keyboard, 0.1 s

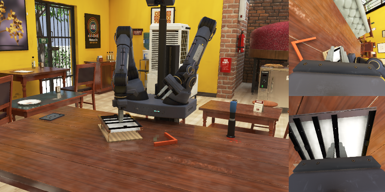R -125 448 1512, 0 100 0, 32 0 -95, 14. L 94 295 1436, -65 55 -53, -70 -70 13, 18. Base. Camera 535, 0 20 98, 100 -2 0

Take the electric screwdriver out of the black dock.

R> r3 L> d7 w1 i1 q1 z40
